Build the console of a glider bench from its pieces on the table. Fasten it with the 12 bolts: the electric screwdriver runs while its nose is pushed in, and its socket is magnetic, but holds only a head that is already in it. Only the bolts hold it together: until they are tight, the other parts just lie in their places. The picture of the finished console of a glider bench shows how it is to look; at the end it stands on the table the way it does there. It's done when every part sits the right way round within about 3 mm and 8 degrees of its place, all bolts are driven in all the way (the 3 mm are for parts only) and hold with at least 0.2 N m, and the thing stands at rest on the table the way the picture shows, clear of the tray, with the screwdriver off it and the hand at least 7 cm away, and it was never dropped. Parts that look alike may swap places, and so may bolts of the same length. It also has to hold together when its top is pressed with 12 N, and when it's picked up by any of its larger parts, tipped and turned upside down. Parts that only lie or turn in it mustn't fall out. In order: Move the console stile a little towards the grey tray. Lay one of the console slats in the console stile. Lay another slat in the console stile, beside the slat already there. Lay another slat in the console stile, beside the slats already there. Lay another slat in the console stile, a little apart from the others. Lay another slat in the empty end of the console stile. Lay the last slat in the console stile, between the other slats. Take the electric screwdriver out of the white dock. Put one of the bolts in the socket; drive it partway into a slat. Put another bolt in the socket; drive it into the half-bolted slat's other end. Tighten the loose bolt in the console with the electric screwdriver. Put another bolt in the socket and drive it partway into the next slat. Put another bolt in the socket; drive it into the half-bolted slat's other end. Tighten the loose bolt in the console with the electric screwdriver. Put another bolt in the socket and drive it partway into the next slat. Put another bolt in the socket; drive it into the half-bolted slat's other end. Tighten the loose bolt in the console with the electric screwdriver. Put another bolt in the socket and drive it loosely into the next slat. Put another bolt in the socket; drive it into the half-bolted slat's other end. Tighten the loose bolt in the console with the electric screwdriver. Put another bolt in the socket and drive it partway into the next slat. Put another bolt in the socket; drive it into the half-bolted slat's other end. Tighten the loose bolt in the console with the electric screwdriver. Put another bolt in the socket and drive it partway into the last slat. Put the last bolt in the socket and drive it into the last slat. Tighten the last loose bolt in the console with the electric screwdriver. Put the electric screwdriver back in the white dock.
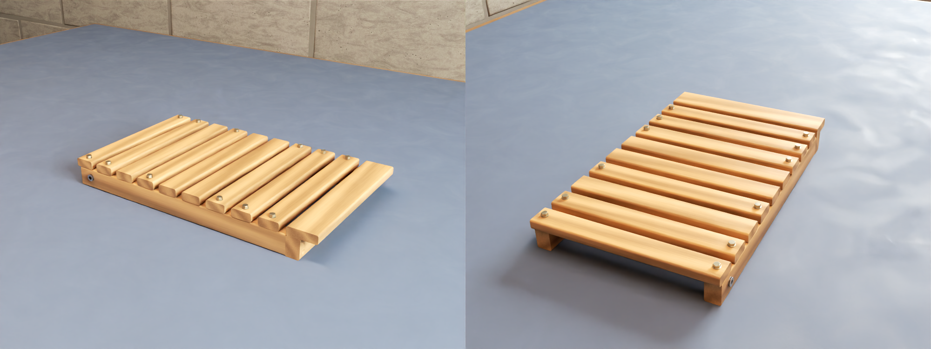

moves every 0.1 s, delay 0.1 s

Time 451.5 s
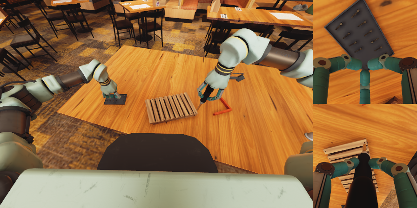C555 R560603336500600502448501414022t500480646i514508646m481511646e620549298 L427639366500600509488491599012t500514632i512493632m488493633e383572305

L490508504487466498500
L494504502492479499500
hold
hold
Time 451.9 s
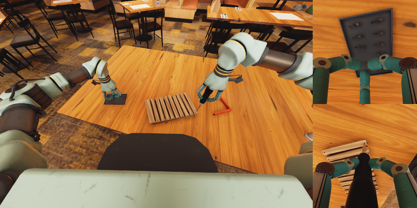C555 R560604336500600502448501414022t500480646i514508646m481511646e620549297 L425641367500600500465501594012t500514632i512493632m488493633e387573308

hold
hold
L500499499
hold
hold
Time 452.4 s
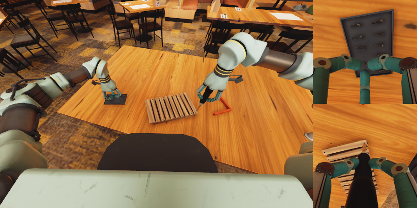C555 R560604336500600502448501414022t500480646i514508646m481511646e620549298 L425641367500600500465500594012t500514632i512493632m488493633e387573308

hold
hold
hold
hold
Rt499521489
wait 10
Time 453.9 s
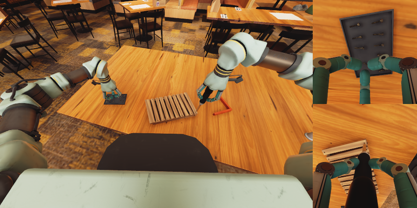C555 R560604336500600502448501414022t500480646i514508646m481511646e620549298 L425641367500600500465500594012t500514632i512493632m488493633e387573308

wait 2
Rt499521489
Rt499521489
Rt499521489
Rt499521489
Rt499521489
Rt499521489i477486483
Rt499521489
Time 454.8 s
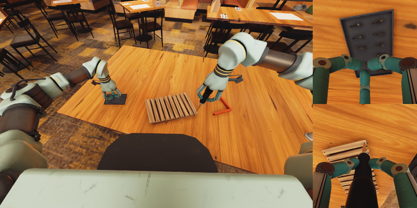C555 R560604336500600502448501414022t500480646i514508646m481511646e620549298 L425641367500600500465500594012t500514632i512493632m488493633e387573308

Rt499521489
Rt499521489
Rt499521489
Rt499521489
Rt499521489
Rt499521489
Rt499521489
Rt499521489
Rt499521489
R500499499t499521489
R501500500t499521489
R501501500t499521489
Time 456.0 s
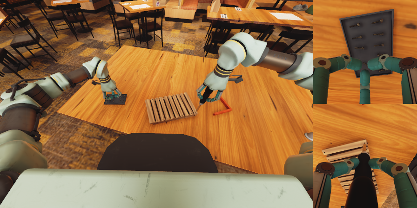C555 R560604337500600502448502414022t500480646i514508646m481511646e620549298 L425641367500600500465500594012t500514632i512493632m488493633e387573308

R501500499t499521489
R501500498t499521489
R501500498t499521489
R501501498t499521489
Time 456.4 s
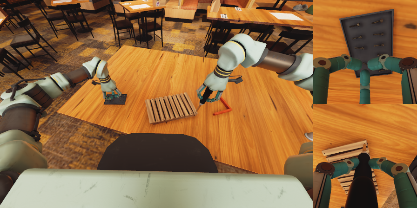C555 R561605337500600502448502414022t500480646i514508646m481511646e620550297 L425641367500600500465500594012t500514632i512493632m488493633e387573308

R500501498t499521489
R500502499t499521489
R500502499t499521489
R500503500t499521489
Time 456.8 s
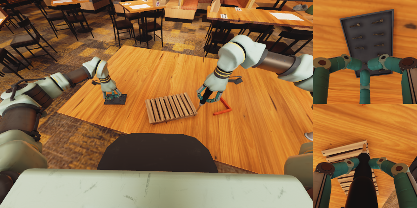C554 R561605337500600502448502414022t500480646i514508646m481511646e620550297 L425641367500600500465500594012t500514632i512493632m488493633e387573308

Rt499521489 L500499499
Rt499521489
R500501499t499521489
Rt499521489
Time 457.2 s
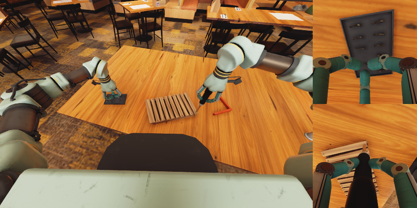C555 R561607337500600502448501414022t500480646i514508646m481511646e620551297 L425641367500600500465500594012t500514632i512493632m488493633e387573308

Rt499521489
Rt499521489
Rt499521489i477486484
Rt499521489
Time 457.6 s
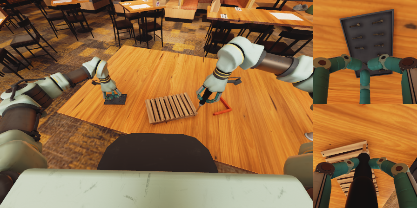C555 R561606337500600502448502414022t500480646i514508646m481511646e620551297 L425641367500600500465500594012t500514632i512493632m488493633e387573308

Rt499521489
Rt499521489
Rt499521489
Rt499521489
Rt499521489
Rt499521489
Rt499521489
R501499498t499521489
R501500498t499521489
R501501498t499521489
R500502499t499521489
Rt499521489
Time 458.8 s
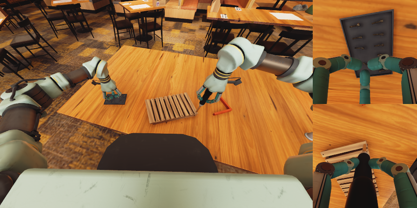C555 R561607337500600502448502414022t500480646i514508646m481511646e620551297 L425641367500600500465500594012t500514632i512493632m488493633e387573308

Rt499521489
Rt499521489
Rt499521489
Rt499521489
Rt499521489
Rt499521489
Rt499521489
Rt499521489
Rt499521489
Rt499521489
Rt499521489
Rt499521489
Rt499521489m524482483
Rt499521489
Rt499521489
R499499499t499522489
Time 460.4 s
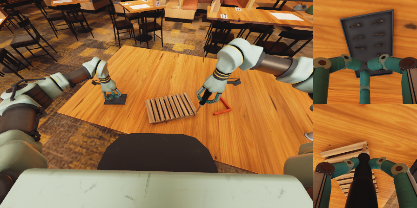C554 R561607337500600502448501414022t500480646i514508646m481511646e620551297 L425641367500600500465500594012t500514632i512493632m488493633e387573308

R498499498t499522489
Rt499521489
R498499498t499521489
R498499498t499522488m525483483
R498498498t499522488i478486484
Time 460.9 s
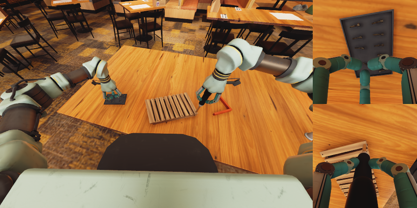C554 R560608336500600502448502414022t500480646i514508646m481511646e620551298 L425641367500600500465500594012t500514632i512493632m488493633e387573308

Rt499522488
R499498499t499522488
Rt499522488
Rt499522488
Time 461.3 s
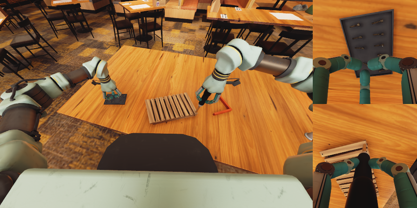C554 R560608336500600502448502414022t500480646i514508646m481511646e620551298 L425641367500600500465500594012t500514632i512493632m488493633e387573308

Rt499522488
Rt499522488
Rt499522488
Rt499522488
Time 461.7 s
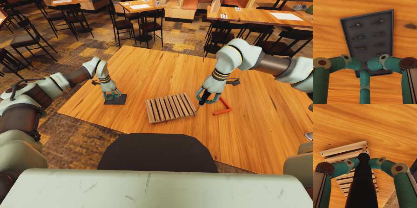C554 R560608336500600502448502414022t500480646i514508646m481511646e620551298 L425641367500600500465500594012t500514632i512493632m488493633e387573308

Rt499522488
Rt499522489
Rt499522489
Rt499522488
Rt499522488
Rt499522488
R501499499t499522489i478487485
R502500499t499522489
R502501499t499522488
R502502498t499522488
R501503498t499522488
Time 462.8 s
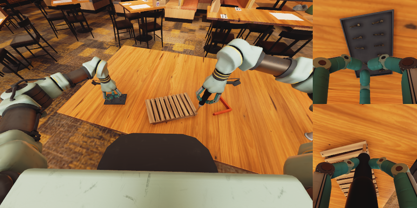C554 R561608337500600502448502414022t500480646i514508646m481511646e620552297 L425641367500600500465500594012t500514632i512493632m488493633e387573308

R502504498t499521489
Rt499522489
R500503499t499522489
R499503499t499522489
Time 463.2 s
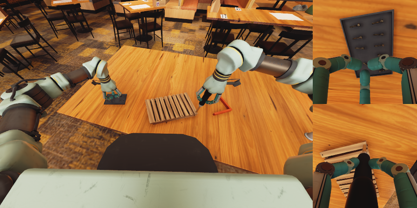C554 R561608337499600502448502414022t500480646i514508646m481511646e621552297 L425641367500600500465500594012t500514632i512493632m488493633e388573308

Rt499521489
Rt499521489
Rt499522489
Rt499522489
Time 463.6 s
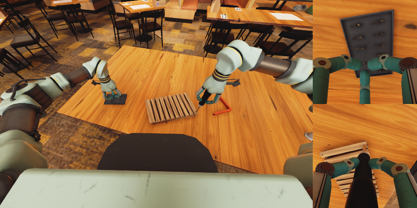C554 R561609337500600502448502414022t500480646i514508646m481511646e620552297 L425641367500600500465500594012t500514632i512493632m488493633e388573308

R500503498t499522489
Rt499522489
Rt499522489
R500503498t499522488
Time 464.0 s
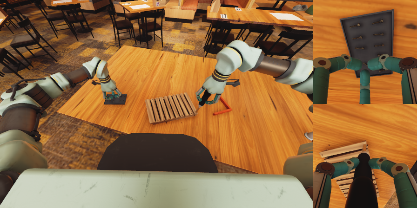C554 R561609337500600502448502414022t500480646i514508646m481511646e620552297 L425641367500600500465500594012t500514632i512493632m488493633e387573308

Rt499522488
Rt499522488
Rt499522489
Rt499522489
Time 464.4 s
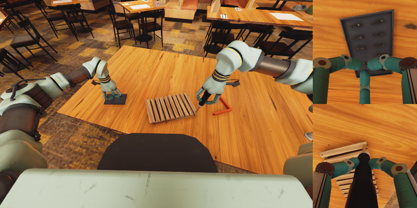C554 R561609337500600503448502414022t500480646i514508646m481511646e620552297 L425641367500600500465500594012t500514632i512493632m488493633e388573308

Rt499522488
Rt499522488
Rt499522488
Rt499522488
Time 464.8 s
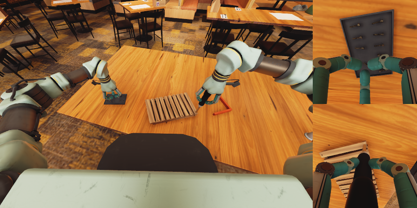C554 R561609336500600503448502414022t500480646i514508646m481511646e620552297 L425641367500600500465500594012t500514632i512493632m488493633e387573308

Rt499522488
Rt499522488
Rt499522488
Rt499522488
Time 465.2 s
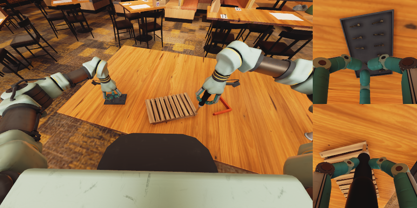C554 R561609336500600503448502414022t500480646i514508646m481511646e620552297 L425641367500600500465500594012t500514632i512493632m488493633e387573308

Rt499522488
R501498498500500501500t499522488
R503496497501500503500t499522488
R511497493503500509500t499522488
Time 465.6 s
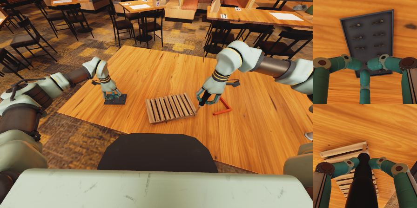C554 R561609336499600503448502414022t500480646i514508646m481511646e621552296 L425641367500600500465500594012t500514632i512493632m488493633e387573308

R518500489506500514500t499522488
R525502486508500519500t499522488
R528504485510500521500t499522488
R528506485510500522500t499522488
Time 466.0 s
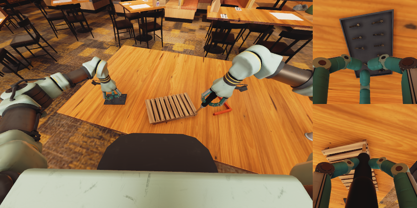C554 R567609333481597511448500414022t500480646i514508646m481511646e632557280 L425641367500600500465500594012t500514632i512493632m488493633e387573308

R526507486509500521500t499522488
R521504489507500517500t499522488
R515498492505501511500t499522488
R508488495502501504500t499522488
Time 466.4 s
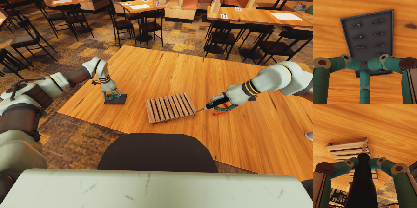C554 R575611330461590520448497415022t500480646i514508646m481511646e639559262 L425641367500600500465500594012t500514632i512493632m488493633e387573308

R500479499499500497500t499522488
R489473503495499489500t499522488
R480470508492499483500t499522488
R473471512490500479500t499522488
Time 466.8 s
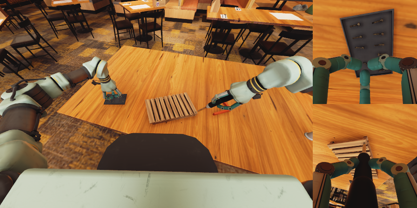C554 R573605330469594516449498414022t500480646i514508646m481511646e637557268 L425641367500600500465500594012t500514632i512493632m488493633e387573308

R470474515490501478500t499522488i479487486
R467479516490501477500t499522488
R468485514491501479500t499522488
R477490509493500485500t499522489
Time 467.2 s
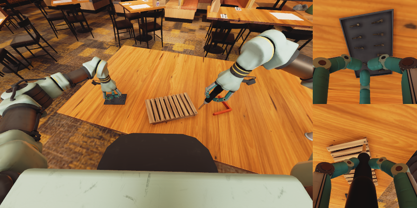C555 R564598335493600505448501415022t500480646i514508646m481511646e624550292 L425641367500600500465500594012t500514632i512493632m488493633e387573308

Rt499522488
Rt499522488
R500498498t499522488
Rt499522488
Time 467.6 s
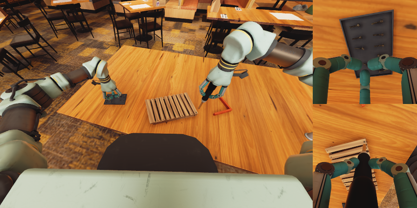C554 R561597336500600501448501415022t500480646i514508646m481511646e620548298 L425641367500600500465500594012t500514632i512493632m488493633e387573308

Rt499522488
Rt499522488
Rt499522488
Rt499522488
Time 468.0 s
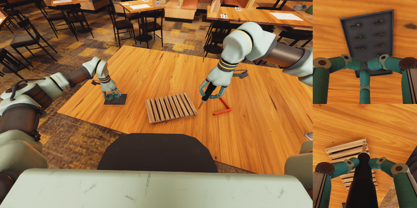C555 R561597336500600501448501415022t500480646i514508646m481511646e620548298 L425641367500600500465500594012t500514632i512493632m488493633e387573308

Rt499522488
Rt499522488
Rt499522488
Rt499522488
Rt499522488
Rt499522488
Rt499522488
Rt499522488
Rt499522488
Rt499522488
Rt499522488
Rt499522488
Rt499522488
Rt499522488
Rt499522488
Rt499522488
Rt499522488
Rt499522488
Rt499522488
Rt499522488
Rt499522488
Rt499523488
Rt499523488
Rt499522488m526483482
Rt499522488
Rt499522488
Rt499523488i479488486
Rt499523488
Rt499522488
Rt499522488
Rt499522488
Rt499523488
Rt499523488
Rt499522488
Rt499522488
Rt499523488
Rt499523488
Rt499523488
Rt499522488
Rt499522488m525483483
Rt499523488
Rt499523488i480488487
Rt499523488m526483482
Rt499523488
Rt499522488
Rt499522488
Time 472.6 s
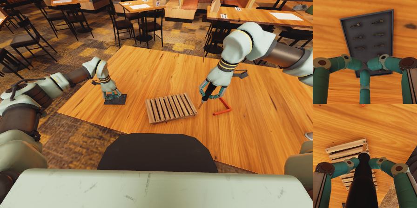C555 R561597336500600501448501415022t500480646i514508646m481511646e620548297 L425641367500600500465500594012t500514632i512493632m488493633e387573308

Rt499523488
Rt499523488
Rt499523488
Rt499522488
Rt499522488
Rt499523488
Rt499523488
Rt499523488
Rt499523488
Rt499523488
Rt499523488
Rt499523488
Rt499523488
Rt499523488
Rt499523488
Rt499523488
Rt499523488
Rt499523488
Rt499523488
Rt499523488m525482483
Rt499523488
Rt499522488m525482482
Rt499522488
Rt499523488
Rt499523488
Rt499522488
Rt499522488m525482483
Rt499522488
Rt499523488
Rt499523488
Rt499522488
Rt499522488
Rt499522488
Rt499523488
Rt499523488
Rt499522488
Rt499522488
Rt499522488
Rt499523488
Rt499523488
Rt499522488
Rt499522488
Rt499522488
Rt499523487
Rt499523487
Rt499522488
Rt499522488m525483483
Rt499522488
Rt499522488
Rt499522488
Rt498522488
Rt498522488 L500499499500504500500
Rt498522488 L503498499500516500500
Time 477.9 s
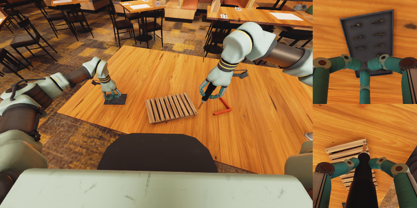C555 R561597336500600501448501415022t500480646i514508646m481511646e620548297 L425641367500600500465500594012t500514632i512493632m488493633e387573308

Rt498522488 L507498500500531500500
Rt498522488 L510498500501541500500
Rt498522488 L511498500501545500500
Rt498522488 L510499500501546500500
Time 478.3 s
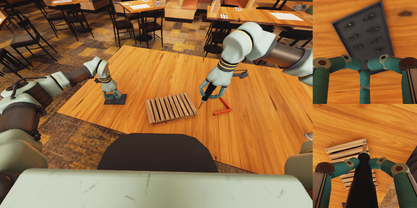C555 R561597336500600501448501415022t500480646i514508646m481511646e620548297 L427641367500600500505500600012t500514632i512493632m488493633e388571309

Rt498522488 L509499500500546500500
Rt498522488 L508499501500546500500
Rt498522488 L509499501500546499500
Rt498522488 L509500501500546500500
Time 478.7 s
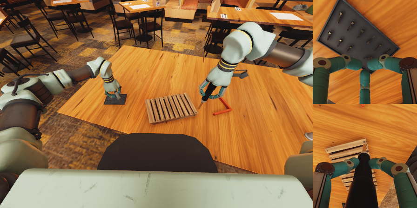C555 R561597336500600502448501415022t500480646i514508646m481511646e620548297 L430641368500600500549500587012t500514632i512493632m488493633e390568311

Rt498522488 L509500500500542500500
Rt498522488 L506500499500529500500
Rt498522488
Rt498522488m526482482 L501498499
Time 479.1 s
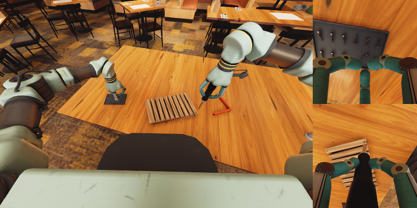C555 R561597336500600501448501415022t500480646i514508646m481511646e620548297 L433641368500600500582500557012t500514632i512493632m488493633e392567313

Rt498522488 L500498499500502500500
Rt498522488m525483483
Rt498522488
Rt498522488i481488488
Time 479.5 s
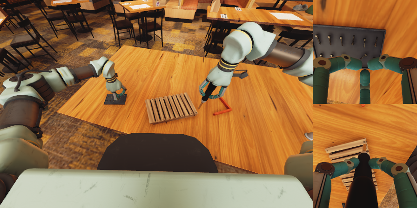C555 R561597336500600501448501415022t500480646i514508646m481511646e620548297 L433641369500600500583500556012t500514632i512493632m488493633e392567313

Rt498522488
Rt498523488m526482482
Rt498523488
Rt498522488
Rt498522488
Rt498522488
Rt498522488
Rt498522488
Rt498522488
Rt498522488
Rt498522488
Rt498522488
Rt498522488
Rt498522488
Rt498522488m525482482
Rt498522488
Rt498522488
Rt498522488
Rt498522488
Rt498522488
Rt498522488
Rt498522488
Rt498522488
Rt498522488
Rt498522488
Rt498522488
Rt498522488
Rt498522488
Rt498522488
Rt498522488
Rt498522488
Rt498522488i480489487
Rt498522488
Rt498522488
Rt498523488m525482483
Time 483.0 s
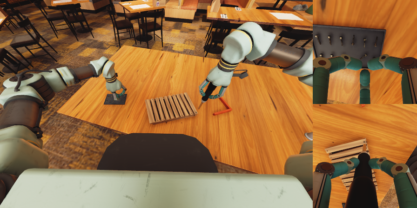C555 R561597336500600501448501415022t500480646i514508646m481511646e620548297 L433641369500600500583500556012t500514632i512493632m488493633e392567313

Rt498523488
Rt498522488
Rt498522488
Rt498523488
Rt498523488
Rt498522488
Rt498522488m525483483
Rt498523488
Rt498523488
Rt498523488
Rt498522488 L500504498501499500500
Rt498522488 L500514498501497500500
Rt498523488 L500522498501496500500
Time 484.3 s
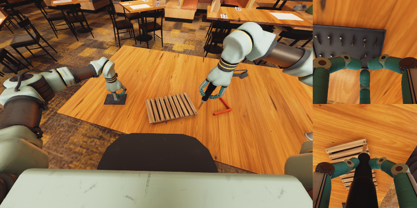C555 R561597336500600502448501415022t500480646i514508646m481511646e620548297 L433643368500600500583500557012t500514632i512493632m488493633e392568313

Rt498523488 L500524499
Rt498523488 L501520499
Rt498522488 L501513499
Rt498522488 L501508499
